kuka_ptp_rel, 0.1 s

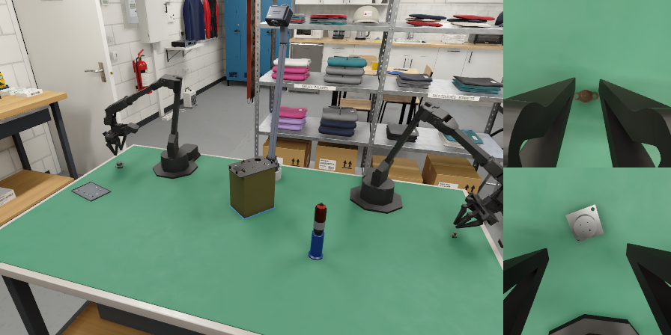R joints -74 -11 129 -1 62 1, 129 -729 851, -1 -1 -100, -97 -25 1, 62. L joints -65 19 103 16 86 23, 243 731 817, 6 -54 -84, -100 -7 -2, 19. Camera 1341 318 1507, -85 -26 -45, -29 96 0

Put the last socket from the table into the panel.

L: PTP_REL {A1 -0.47, A2 1.35, A3 -0.62, A4 0.66, A5 0.61, A6 0.60}
